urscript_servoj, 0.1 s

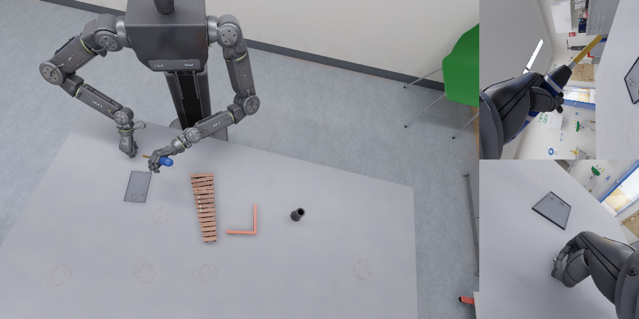R joints 1 64 -61 122 -12 -58 102, 321 -255 -2, 3 11 -99, 96 -28 0, 0, tips 15 34 89, 16 45 91, 5 38 55, -8 35 49, -18 34 45. L joints 21 19 -59 102 -26 -12 9, 489 -102 178, 83 -34 -44, 4 83 -56, 0, tips 14 -48 101, 18 -59 104, 4 -34 103, -10 -49 102, -23 -47 90. Torso joints 777. Base. Camera 873 156 1137, -39 8 -92, 8 100 5
servoj([0.0194, 1.1202, -1.0636, 2.1296, -0.2134, -1.0095, 1.7795]) # right
rq_move(255) # right
set_thumb([0.015, 0.034, 0.089]) # right
set_index([0.016, 0.045, 0.091]) # right
set_middle([0.005, 0.038, 0.055]) # right
set_ring([-0.008, 0.035, 0.049]) # right
set_little([-0.018, 0.034, 0.045]) # right
servoj([0.3692, 0.3372, -1.0237, 1.7823, -0.4561, -0.2131, 0.1589]) # left
rq_move(255) # left
set_thumb([0.014, -0.048, 0.101]) # left
set_index([0.018, -0.059, 0.104]) # left
set_middle([0.004, -0.034, 0.103]) # left
set_ring([-0.010, -0.049, 0.102]) # left
set_little([-0.023, -0.047, 0.090]) # left
set_torso([0.777])
set_base([0.000, 0.000, 0.0000])

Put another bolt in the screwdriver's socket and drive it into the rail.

servoj([-0.0365, 1.1810, -1.0255, 2.1190, -0.2759, -0.8372, 1.9272]) # right
set_thumb([0.015, 0.035, 0.088]) # right
set_index([0.016, 0.042, 0.090]) # right
servoj([0.3732, 0.3424, -1.0278, 1.7872, -0.4502, -0.2191, 0.1606]) # left
set_thumb([0.013, -0.060, 0.095]) # left
set_index([0.018, -0.056, 0.104]) # left
set_middle([0.004, -0.029, 0.100]) # left
set_little([-0.022, -0.047, 0.090]) # left
set_base([0.000, 0.000, 0.0002])
